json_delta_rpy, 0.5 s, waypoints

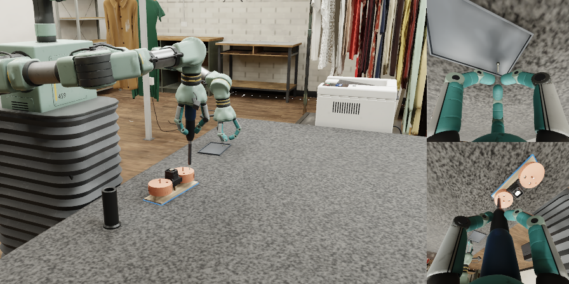R 533 38 209, -10 16 -98, -99 -11 8, 22, tips 0 -17 146, 19 11 146, -16 10 146. L 469 511 31, 11 5 -99, -81 58 -6, 13, tips 0 14 132, 13 -7 133, -12 -7 133. Base. Camera 1097 -1095 555, -38 88 -30, 92 40 0

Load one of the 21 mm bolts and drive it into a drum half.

{"right": {"position": {"x": -0.1, "y": 1.5, "z": -8.7}, "rotation": {"roll": 0.0, "pitch": 0.0, "yaw": 0.6}, "grip": 0.05, "thumb": {"thumb_x": 2.0, "thumb_y": 21.1, "thumb_z": -12.2}, "index": {"index_x": -33.8, "index_y": -17.9, "index_z": -24.9}, "middle": {"middle_x": 30.0, "middle_y": -15.9, "middle_z": -23.8}}, "left": {"thumb": {"thumb_x": 0.0, "thumb_y": -0.3, "thumb_z": 0.1}, "index": {"index_x": -0.1, "index_y": 0.3, "index_z": 0.0}, "middle": {"middle_x": 0.0, "middle_y": 0.2, "middle_z": -0.5}}, "base": {"forward": 0.0, "left": 0.4, "turn_left": 0.0}}
